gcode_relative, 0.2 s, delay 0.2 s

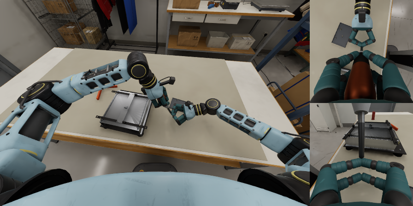R 406 -91 94, 0 91 -41, 100 -1 -2, 0, tips 19 -4 108, 19 4 108, -19 6 109, -19 -6 109. L 410 -41 224, 0 -43 -90, -100 0 0, 6, tips 21 10 128, 19 -12 130, -19 -3 129, -19 7 130. Base. Head 0 55. Camera 126 -1 625, 57 0 -82, 0 -100 0

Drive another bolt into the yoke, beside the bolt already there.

T1 G91 G1 X-0.3 Y-2.2 Z-3.3
T2 G91 G1 X0.0 Y0.0 Z0.0 A0.0 B0.0 C0.0 S0.2
